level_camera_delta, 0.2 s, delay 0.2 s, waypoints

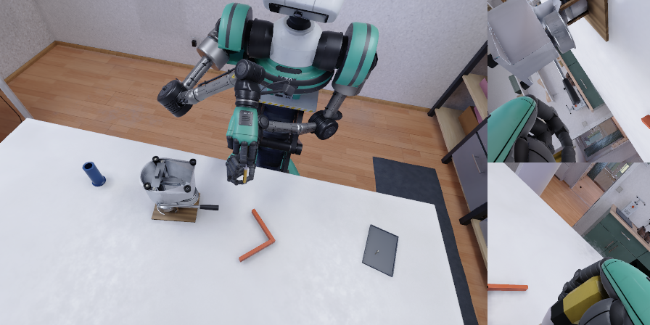R 38 566 443, -3 99 -15, -8 -15 -99, 26, tips 15 23 124, 24 65 126, 7 64 125, -10 44 56, -22 42 51. L 40 694 438, 29 19 -94, 96 -4 29, 0, tips 18 -40 106, 19 -53 107, 7 -45 63, -10 -43 56, -22 -42 51. Base. Camera 851, 4 80 60, 100 -5 0

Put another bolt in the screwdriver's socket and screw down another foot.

R500497500500500500485t503528491i498484494m500490496r500500500l500500500 L501500500t500496497i501505497m500500500r500501501l500500500 B500500500
